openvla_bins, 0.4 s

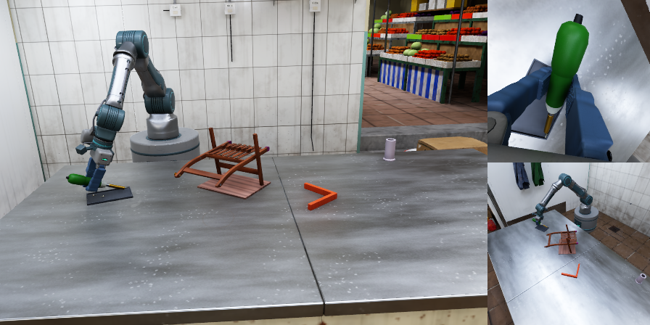R -530 76 1342, -38 89 24, -55 -43 72, 25. Base. Camera 534, -3 -95 -32

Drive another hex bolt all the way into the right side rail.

129 127 130 128 128 128 0 128 128 128
